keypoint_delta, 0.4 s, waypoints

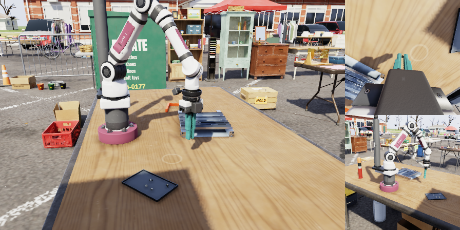R 63 376 877, -2 100 -1, -82 -2 -58, 6. Camera 455, 0 32 95, 100 0 0

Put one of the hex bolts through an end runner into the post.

R612498614501499493505500512
